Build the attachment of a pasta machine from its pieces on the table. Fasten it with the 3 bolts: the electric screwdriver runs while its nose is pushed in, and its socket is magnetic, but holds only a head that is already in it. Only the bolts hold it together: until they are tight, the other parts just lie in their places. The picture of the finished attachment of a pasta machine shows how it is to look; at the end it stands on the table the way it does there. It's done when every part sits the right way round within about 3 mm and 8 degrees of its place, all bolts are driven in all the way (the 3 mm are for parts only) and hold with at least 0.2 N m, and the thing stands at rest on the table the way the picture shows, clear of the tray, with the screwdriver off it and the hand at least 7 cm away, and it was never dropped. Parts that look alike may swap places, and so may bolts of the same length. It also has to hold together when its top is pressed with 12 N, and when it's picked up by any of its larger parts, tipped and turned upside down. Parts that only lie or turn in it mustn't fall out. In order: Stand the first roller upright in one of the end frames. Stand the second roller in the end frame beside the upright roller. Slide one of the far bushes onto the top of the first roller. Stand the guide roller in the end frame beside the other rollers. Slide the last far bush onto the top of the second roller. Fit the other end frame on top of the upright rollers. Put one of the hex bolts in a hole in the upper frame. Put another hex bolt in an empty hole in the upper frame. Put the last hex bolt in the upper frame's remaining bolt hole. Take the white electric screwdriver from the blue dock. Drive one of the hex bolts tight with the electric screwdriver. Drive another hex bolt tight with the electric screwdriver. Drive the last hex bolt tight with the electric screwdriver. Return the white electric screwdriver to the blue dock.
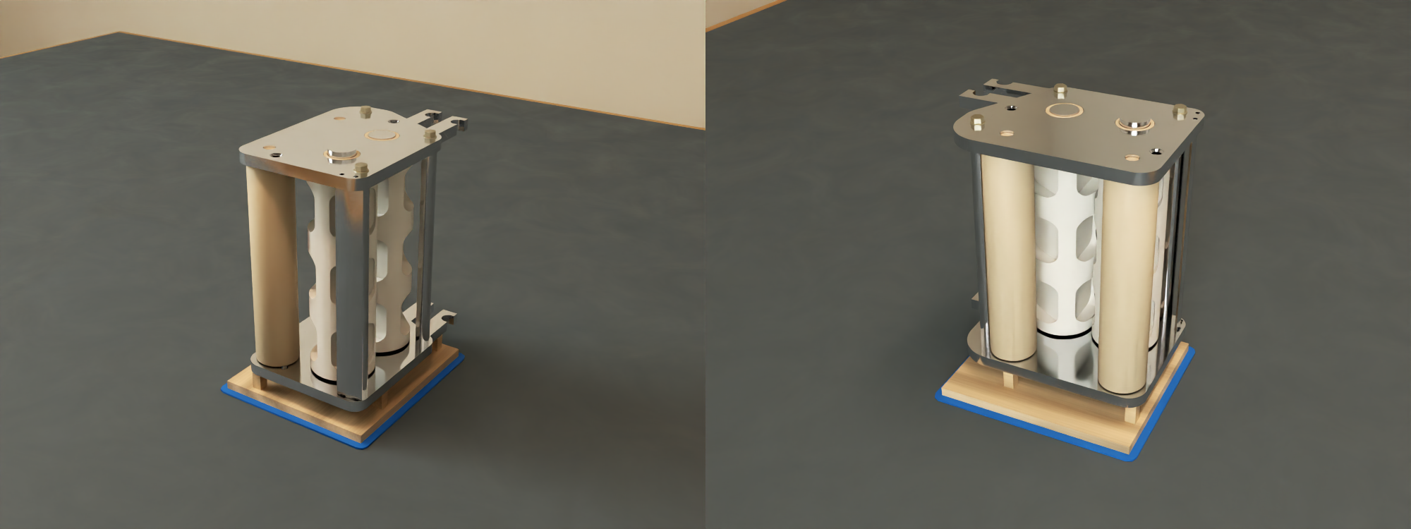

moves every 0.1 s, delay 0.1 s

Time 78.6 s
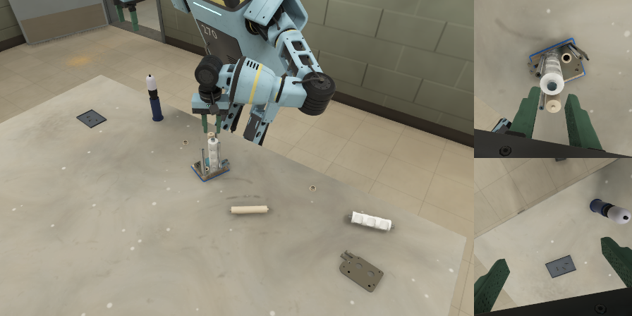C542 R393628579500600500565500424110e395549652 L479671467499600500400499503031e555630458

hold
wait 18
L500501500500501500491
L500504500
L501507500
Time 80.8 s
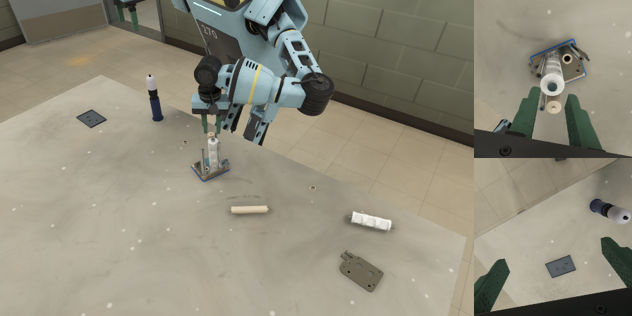C542 R393628579500600500565500424110e395549652 L480671467499600500400499504026e555630458

L501511500
L501514501e502500501
L500514501
L500513500
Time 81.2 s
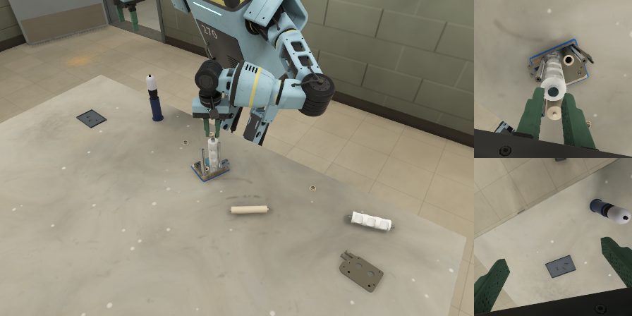C542 R393628579500600500565500424110e395549652 L480676467500600500400500504022e556631458

L500510501
L500506501
hold
hold
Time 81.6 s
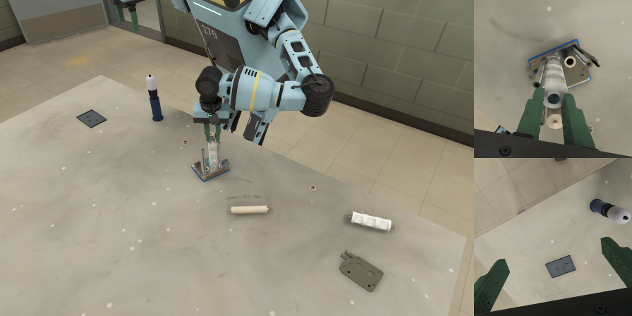C542 R393628579500600500565500424110e395549652 L480680467500600500400500504022e556631458

L500500500500500500478
hold
hold
hold
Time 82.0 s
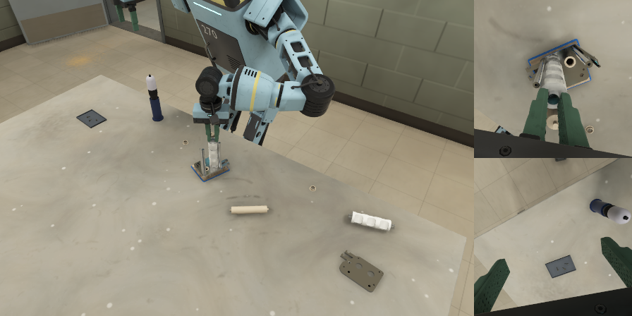C542 R393628579500600500565500424110e395549652 L480680467500600500400500504013e556632459

hold
L500500500500497500500
L500500500500492500500
L500500500500485500500
L500500500500478500500
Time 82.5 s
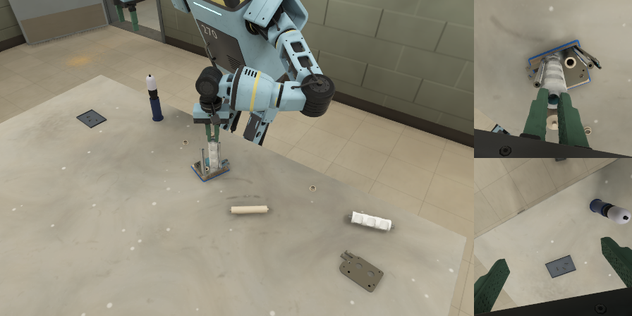C542 R393628579500600500565500424110e395549652 L480680467500600500400500496013e556632459

L500500500500472500500
L500500500500468500500
L500500500500467500500
L500499500500467500500
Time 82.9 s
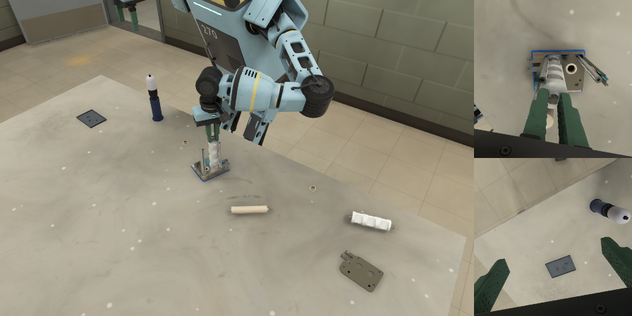C542 R393628579500600500565500424110e395549652 L480680467500600500408499460013e556633459

L500499500500469500500
L500499500500473500500
L500499500500481500500
L500499500500488499500
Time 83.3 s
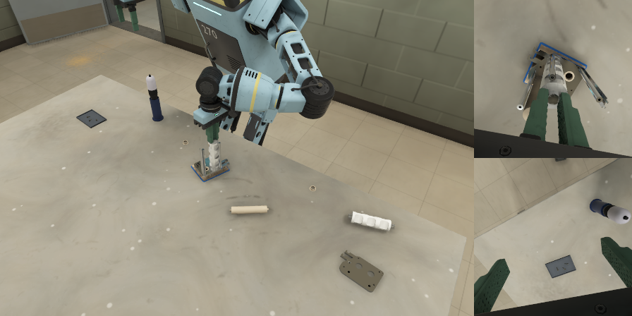C542 R393628579500600500565500424110e395549652 L480680467499600500435500424013e556634459

L500500500500494499500
L500500500500498500515
L500499500500500500506
hold
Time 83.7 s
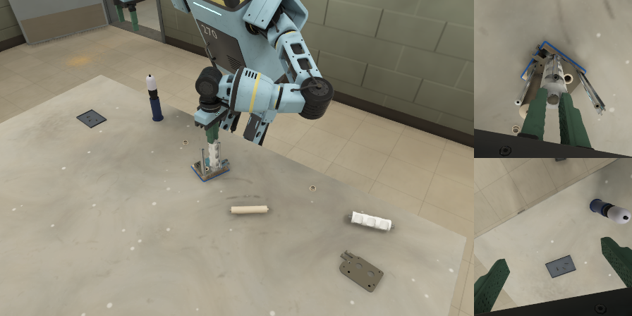C542 R393628579500600500565500424110e395549652 L479680467500600500445500417028e556634459

L500499500
L500498500500500500526
L500492500
L500487500
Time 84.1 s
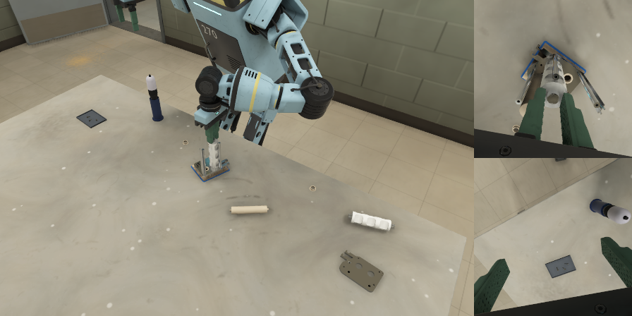C542 R393628579500600500565500424110e395549652 L479680467500600500445500417022e556634459

L500483499
L500483499
L500486500
L500490500
